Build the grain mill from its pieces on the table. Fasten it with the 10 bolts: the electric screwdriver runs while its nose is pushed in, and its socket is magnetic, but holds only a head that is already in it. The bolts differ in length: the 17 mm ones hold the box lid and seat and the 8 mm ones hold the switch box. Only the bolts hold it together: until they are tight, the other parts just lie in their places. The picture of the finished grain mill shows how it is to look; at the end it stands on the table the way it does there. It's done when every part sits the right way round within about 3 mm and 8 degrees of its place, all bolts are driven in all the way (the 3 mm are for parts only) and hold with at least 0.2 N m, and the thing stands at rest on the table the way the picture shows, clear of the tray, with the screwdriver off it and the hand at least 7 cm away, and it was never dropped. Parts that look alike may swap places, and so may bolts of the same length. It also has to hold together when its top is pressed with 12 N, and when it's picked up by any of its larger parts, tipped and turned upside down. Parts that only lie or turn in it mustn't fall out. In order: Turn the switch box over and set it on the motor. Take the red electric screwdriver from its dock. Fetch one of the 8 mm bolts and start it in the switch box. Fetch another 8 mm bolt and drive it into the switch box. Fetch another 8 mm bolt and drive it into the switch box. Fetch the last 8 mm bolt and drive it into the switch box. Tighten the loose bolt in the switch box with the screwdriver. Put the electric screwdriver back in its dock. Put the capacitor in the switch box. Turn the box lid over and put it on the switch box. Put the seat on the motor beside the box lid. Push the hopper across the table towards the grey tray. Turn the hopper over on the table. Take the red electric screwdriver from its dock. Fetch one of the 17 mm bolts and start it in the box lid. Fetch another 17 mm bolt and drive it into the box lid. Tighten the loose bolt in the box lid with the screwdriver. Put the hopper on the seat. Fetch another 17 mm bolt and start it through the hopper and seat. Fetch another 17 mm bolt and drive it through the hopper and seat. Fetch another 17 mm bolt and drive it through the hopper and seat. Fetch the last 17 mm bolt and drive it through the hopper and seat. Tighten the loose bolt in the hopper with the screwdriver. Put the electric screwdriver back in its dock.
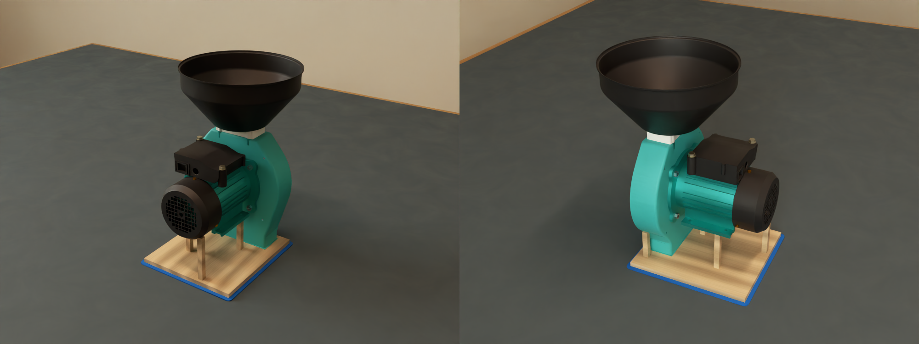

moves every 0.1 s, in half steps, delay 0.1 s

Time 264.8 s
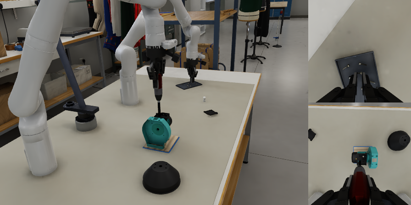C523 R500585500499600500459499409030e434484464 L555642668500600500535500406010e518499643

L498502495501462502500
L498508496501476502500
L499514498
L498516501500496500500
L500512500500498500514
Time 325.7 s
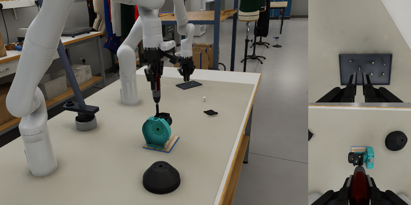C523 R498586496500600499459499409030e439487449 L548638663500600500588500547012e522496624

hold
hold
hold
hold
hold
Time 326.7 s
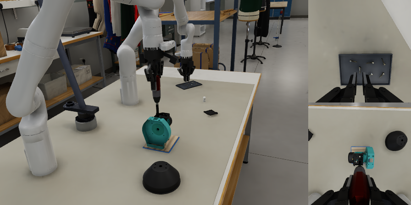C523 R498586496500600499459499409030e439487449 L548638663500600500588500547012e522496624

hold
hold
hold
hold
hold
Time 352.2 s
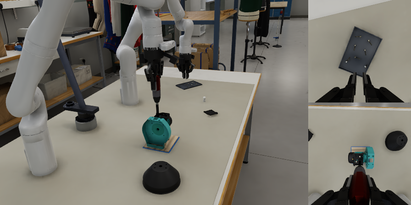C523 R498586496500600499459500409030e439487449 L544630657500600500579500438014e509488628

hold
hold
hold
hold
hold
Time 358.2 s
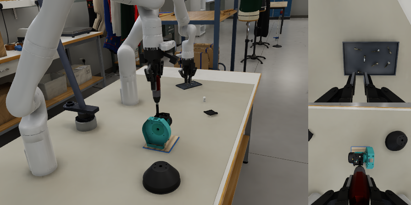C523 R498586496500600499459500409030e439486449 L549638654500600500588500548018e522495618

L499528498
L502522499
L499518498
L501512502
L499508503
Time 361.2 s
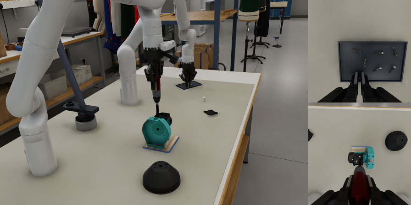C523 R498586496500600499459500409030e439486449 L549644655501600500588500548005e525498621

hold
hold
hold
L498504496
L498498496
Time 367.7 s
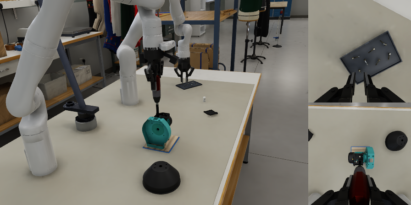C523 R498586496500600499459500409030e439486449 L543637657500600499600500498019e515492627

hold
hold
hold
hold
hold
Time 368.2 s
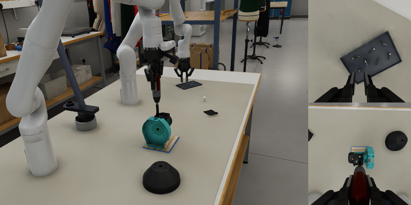C523 R498586496500600499459500409030e439486449 L543637657500600499600500498019e515492627

hold
L500494500
L500484500500498500500
L501478497500486500490
L504482494500468500500
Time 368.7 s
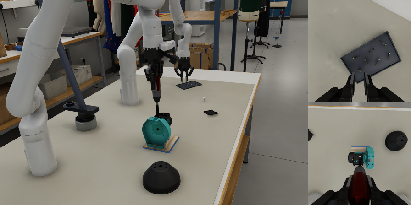C523 R498586497500600499459500409030e439486449 L543636657500600499600500498019e514491626

L506490489500456500500
L507494486501450502500
L503502488501454502500
L505514491500464500500
L502522495500478500500
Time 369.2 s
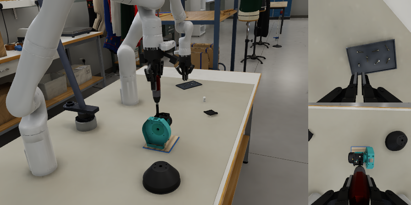C523 R498586497500600499459499409030e439486449 L544633655500600500594500535008e516491619

L500522496500490500500
L499516498
hold
hold
hold
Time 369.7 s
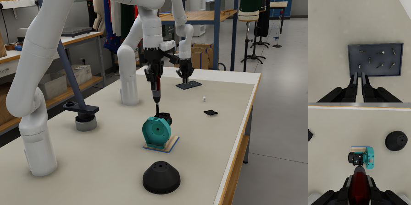C523 R498586496500600499459500409030e439486449 L545638654500600500590500544008e519493619

hold
hold
hold
hold
hold
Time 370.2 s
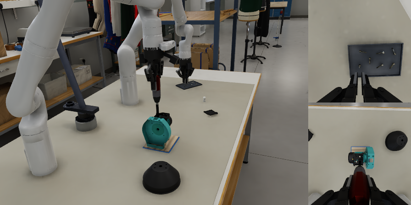C523 R498586496500600499459500409030e439486449 L545638654500600500590500544008e519493619

hold
hold
hold
hold
hold
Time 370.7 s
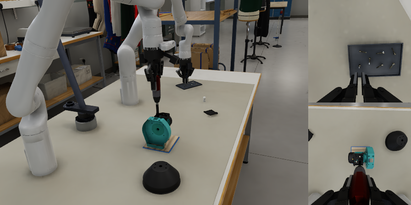C523 R498586496500600499459500409030e439486449 L545638654500600500590500544008e519493619

hold
hold
hold
hold
hold
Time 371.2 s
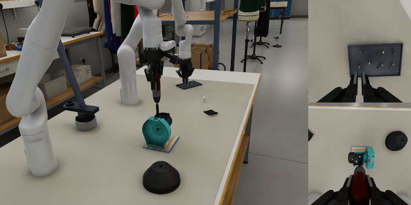C523 R498586496500600499459500409030e439486449 L545638654500600500590500544008e519493619

hold
hold
hold
hold
hold
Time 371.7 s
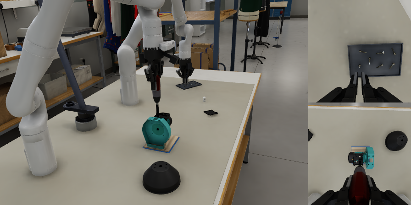C523 R498586496500600499459500409030e439486449 L545638654500600500590500544008e519493619

hold
hold
hold
hold
hold
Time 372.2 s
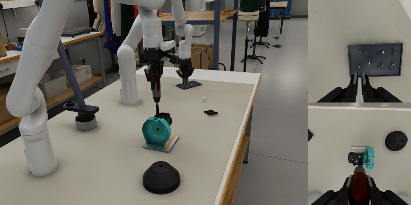C523 R498586496500600499459500409030e439486449 L545638654500600500590500544008e519493619

hold
hold
hold
hold
hold
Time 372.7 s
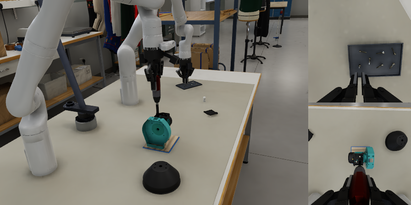C523 R498586496500600499459500409030e439486449 L545638654500600500590500544008e519493619

hold
hold
hold
hold
L500508500
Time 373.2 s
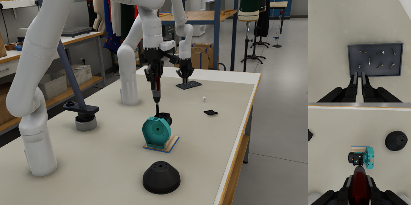C523 R498586496500600499459500409030e439486449 L545638654500600500590500544008e519493619

L500518500500502500500
L499526498
L502526499500502500500
L500524500
L499518503
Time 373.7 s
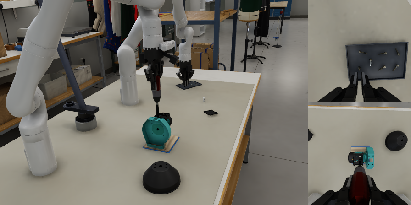C523 R498586496500600499459500409030e439486449 L545642654500600499590500543008e522496621

L500512500
hold
hold
hold
hold
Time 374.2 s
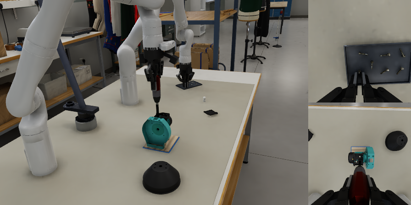C523 R498586496500600499459500409030e439486449 L545645654500600500590500543008e524497623

hold
hold
hold
hold
hold
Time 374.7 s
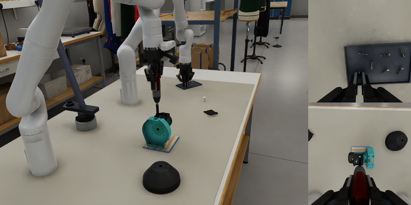C523 R498586496500600499459500409030e439486449 L545645654500600500590500543008e524497623

hold
hold
hold
hold
L500502500500500500495
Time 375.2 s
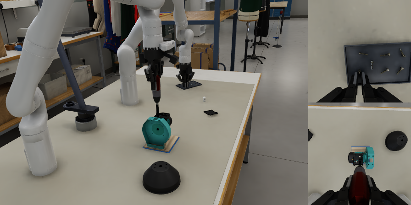C523 R498586496500600499459500409030e439486449 L545645654500600500590500543008e524497623

hold
hold
L500502500500500500495
hold
hold
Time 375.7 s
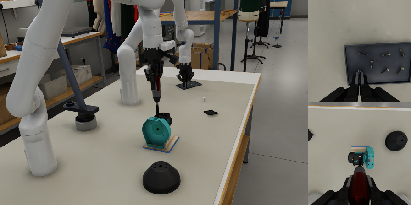C523 R498586496500600499459500409030e439486449 L545645654500600500590500543002e524497623

hold
hold
hold
hold
hold
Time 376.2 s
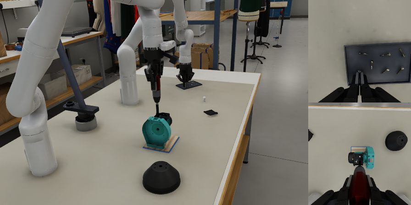C523 R498586496500600499459500409030e439486449 L545645654500600500590500543002e524497623

hold
L500496500
L500484500
L501472502
L500468500
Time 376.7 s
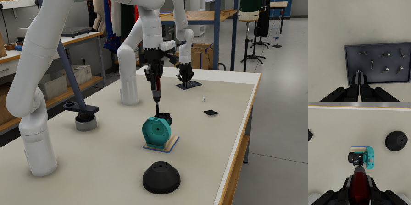C523 R498586497500600499459500409030e439486449 L545644654500600500590500543002e523496622

L500476500
L500488500
hold
hold
hold
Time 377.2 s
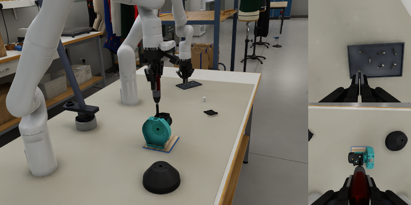C523 R498586497500600499459500409030e439486449 L545639654500600500590500543002e520494620

hold
hold
hold
R500502500 L499488498500502500500
R498490501 L500474496498504501500
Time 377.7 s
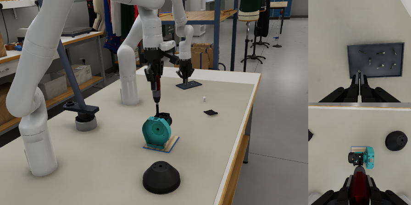C523 R498586497500600499459500409030e439486449 L545639654500600500590500543002e520494620

R500472500 L503464481497516503500
R500454500 L502468462495532509500
R497438512501508502500 L505476443492546510500
R489442529501518502500 L504488437488554512500
R479452551500532500500e483488541 L505492434485556511500e500500500
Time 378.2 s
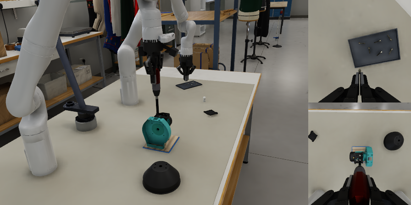C523 R498577497500600500457500410030e436485449 L545631647495600496597505523002e516490615

R470462569500544500500e473484563 L505492434484556509500
R463470578500548500500e469486573 L503492439484552507500
R465470582499548498500e469488573 L502492442484550507500
R468474576499546498500e475494566 L502492442482550508500
R472482563500538500500 L502490437481554506500
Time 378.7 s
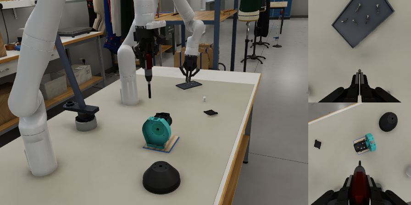C523 R490568515500600500426500432030e430482464 L545629630484598488595513472002e516490615

R480494544500528500500 L501490434478556505500
R488508523500516500500 L502490431476556504500
R497516508 L502488431473554503500
L504486432472554502500
R500502500501500502500 L503488435472554502500
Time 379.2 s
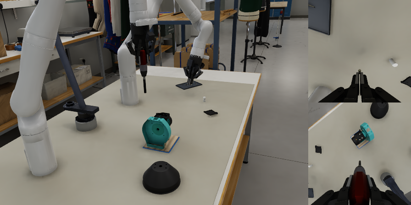C523 R485567525500600500413500450030e428482471 L545625613471594481569506428002e519492616

L503490433470552501500
L503490433467552500500
L501490434467550500500
L499490435466550498500
L494492437465550496500
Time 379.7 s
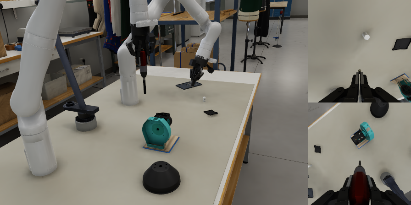C523 R485568525500600500413500450030e428482471 L546622597460587473526482405002e524497618

L492492438463548495500
L488490440463546495500
L486488440463546495500
L480488441460546494500
L479490444457544493500
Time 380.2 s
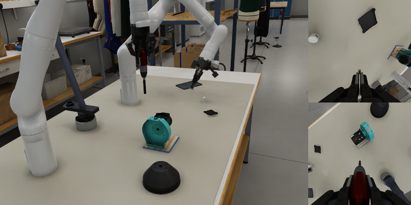C523 R485568525500600500413500450030e428482471 L543620581449579466483452414002e530502621

L473490446457542493500
L470488448456542491500
L466488449456540491500
L463488453456538489500
L459488453454538490500
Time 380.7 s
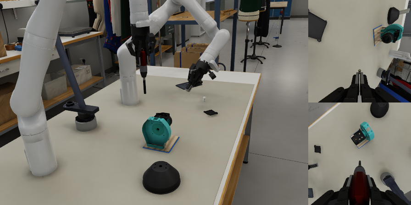C523 R485568525500600500413500450030e428482471 L537617567440569459450428452002e535508626

L457488454453536488500
L452490456451536489500
L451490459450534487500
L449490459450532487500e519540537
L448488458450530485500
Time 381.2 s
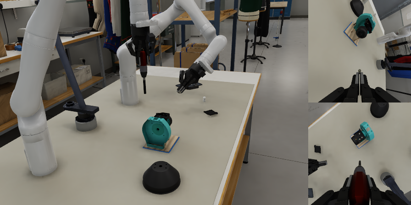C523 R485568525500600500413500450030e428482471 L525615555432557454434425506002e540516632

L445488457450528485500
L447488456448526486500
L445492457447526484500
L446492458447524484500
L447490460446522483500
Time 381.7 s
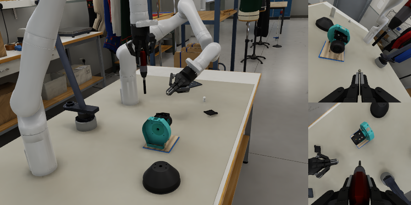C523 R485568525500600500413500450030e428482471 L512613544426543449433449555002e546529640

L449490459446520483500
L446492458449518484500
L446494458455516487500
L446498463467510491500
L450502468480506494500
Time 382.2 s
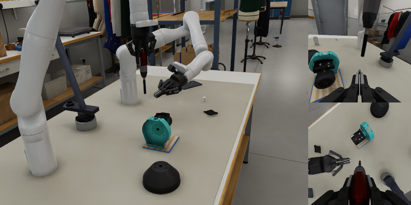C523 R485568525500600500413500450030e428482471 L498611532421530446442492581002e553548643

L462506475
L475506483
hold
hold
hold
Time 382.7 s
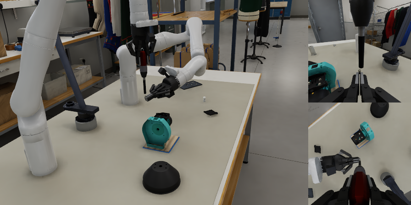C523 R485568525500600500413500450030e428482471 L489612526420527446444501583002e556554639

hold
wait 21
R500500500
R501504497
R502508495
R502510495
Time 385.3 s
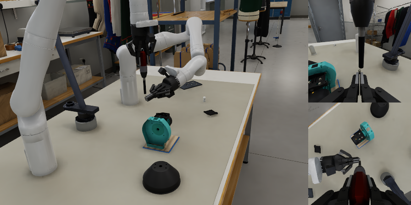C523 R485568525500600500413500450030e428482471 L489612526421527446444500583002e556554639

R501506497
R500504500
R500502500
R500502500
R500502500500496500500
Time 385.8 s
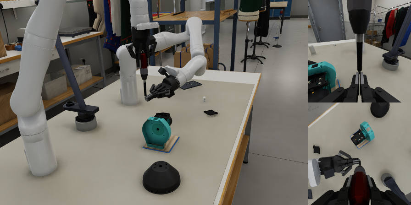C523 R486570524500600500413500450030e428482471 L489612526421527446444500583002e556554639

R499502498500472500500e514504483
R499502498500446500500e531510466
R499500498500432500500e542516457
R500498500500428500500e550522455
R500498500500430500500e555526456
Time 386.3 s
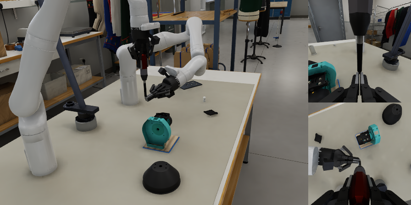C523 R485571524500600500434500425030e434484465 L489612526421527446444500583002e556554639

R502498499500436500500e546524466
R502498499500438500500 L498500501
R502498499500440500500
R500498500500440500500
R500498500499440498500
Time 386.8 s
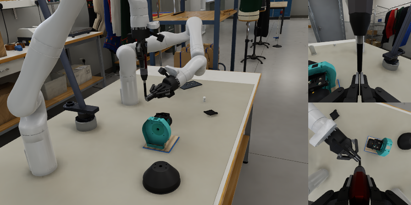C523 R485571524499600500489500401030e444489457 L489612526421527446444500583002e556554639

hold
R502500499500504500500e503502497
R502500499500520500500
R500500500499514498500
hold
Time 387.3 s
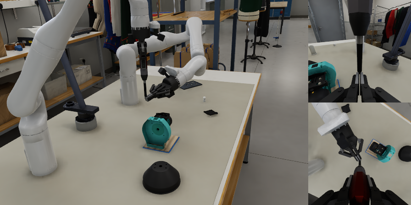C523 R486571524499600501508501400030e446490456 L489612526421527446444500583002e556554639

hold
hold
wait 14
L500500500500500500514
L500500500500500500508
hold
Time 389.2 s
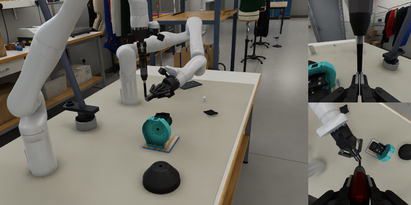C523 R485571524500600500506500400030e445490457 L489612526421527446444500583002e556554639

hold
hold
R500498500
hold
hold
R500496500
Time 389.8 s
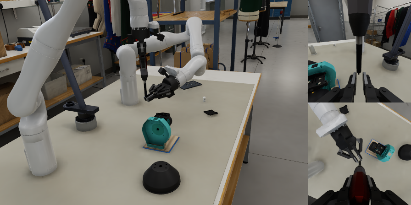C523 R486571524500600500506500400030e445490457 L489612526421527446444500583014e556554639

R500484500 L512496508
R502472499 L526490519
R513472485500508500500 L547490527503498497500
R528484465500518500500 L563496528508498494500
R545498440501530502500 L582508527519498489500
